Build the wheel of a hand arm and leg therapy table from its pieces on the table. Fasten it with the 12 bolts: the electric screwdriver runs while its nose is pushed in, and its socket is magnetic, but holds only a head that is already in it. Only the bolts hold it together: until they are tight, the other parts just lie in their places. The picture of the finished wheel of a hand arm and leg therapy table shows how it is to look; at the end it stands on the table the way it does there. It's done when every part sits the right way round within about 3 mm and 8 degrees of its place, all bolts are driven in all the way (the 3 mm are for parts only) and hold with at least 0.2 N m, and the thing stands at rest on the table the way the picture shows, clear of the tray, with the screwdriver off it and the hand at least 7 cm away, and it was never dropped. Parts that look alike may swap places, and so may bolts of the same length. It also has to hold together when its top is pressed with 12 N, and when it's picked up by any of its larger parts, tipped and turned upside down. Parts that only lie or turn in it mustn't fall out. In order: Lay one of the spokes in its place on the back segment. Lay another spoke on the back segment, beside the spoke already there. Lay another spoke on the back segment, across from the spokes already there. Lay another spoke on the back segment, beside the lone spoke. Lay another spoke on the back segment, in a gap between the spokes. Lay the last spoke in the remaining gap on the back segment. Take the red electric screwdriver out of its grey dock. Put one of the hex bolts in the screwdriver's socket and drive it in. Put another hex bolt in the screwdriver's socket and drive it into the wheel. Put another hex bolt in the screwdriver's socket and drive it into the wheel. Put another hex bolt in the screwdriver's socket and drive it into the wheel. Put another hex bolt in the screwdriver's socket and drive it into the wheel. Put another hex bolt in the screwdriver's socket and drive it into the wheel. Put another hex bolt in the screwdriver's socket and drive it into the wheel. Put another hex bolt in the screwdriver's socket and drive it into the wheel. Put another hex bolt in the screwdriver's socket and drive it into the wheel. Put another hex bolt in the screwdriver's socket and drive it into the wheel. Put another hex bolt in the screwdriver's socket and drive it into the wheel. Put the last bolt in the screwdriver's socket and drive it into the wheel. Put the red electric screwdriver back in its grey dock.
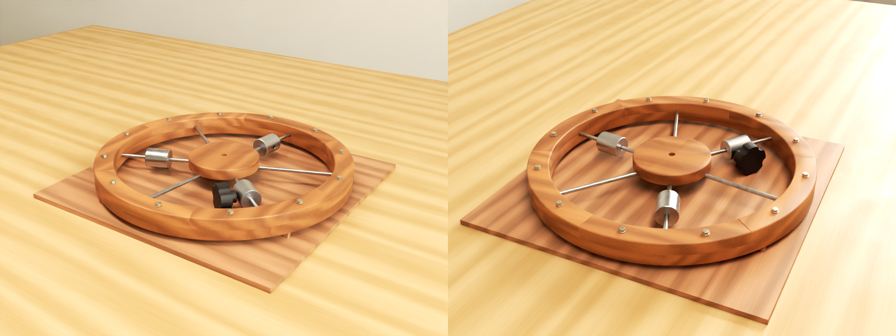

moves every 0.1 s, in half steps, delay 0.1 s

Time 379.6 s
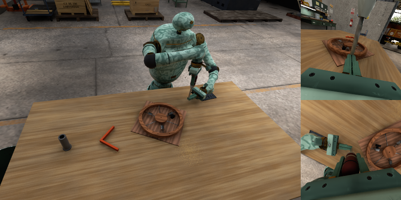C541 R588662484510599495451500413035e512620478 L587698484417509445445500583001e662691580

R501498502500472500500
R501498502500472500500
R499498503500472500500
R499500503500472500500
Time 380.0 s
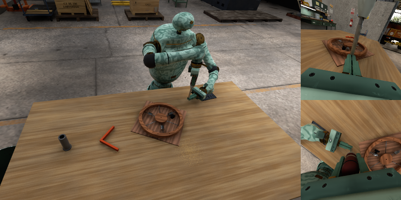C541 R588662484510599497468500405035e512620478 L587698484417509445444500583001e662691580

R499500503500472500500
R499498503500472500500
R498498501500472500500
R498498501500472500500
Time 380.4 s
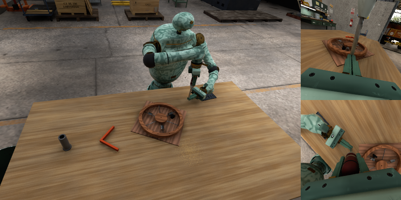C541 R588662484511599499492500400035e511619479 L587698484417509445445500583001e662691580

R499500503498472501500
R499500503498476501500
R499498503500482500500
R498498501500488500500
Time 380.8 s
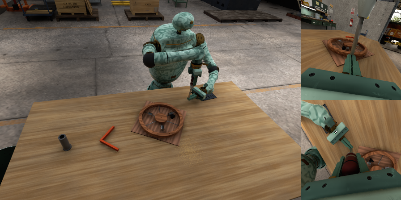C541 R588662484511599501509500400035e511619479 L587699484417509445444500583002e662691580

hold
hold
hold
Re500484504
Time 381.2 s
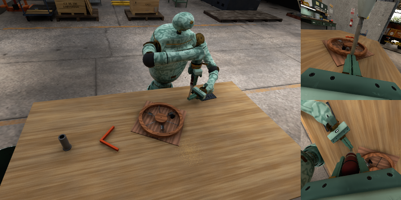C541 R588662484511599502515500401035e511619479 L587698484417509445445500583002e662691580

hold
hold
hold
R500500500
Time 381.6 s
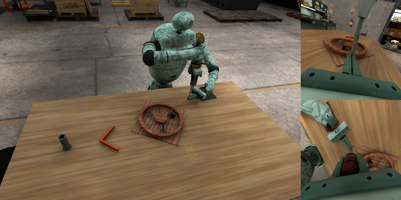C541 R588662484511599502515500401035e510617479 L587699484417509445445500583002e662691580

hold
hold
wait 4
L501498502500500500514
L501498502500500500508
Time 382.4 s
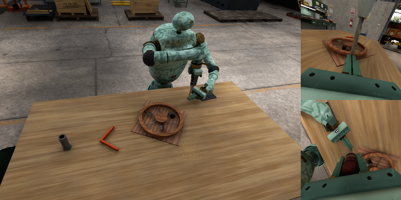C541 R588662484511599502515500401035e510617479 L587698484417509445445500583002e662691580

hold
L504500505499500498500
R499494498 L511500510498502495500
R493494485500502500500 L519500518493504485500
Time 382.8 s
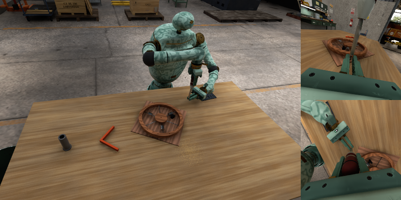C541 R588663484511599502515500401035e510617479 L588698484417510445445501583009e663690581

R486496469500506500500 L524502524490506474500
R477498449500516500500 L528504527486510460500
R471500432500526500500 L531508530482514447500
R469502422500534500500 L531508530482516442500
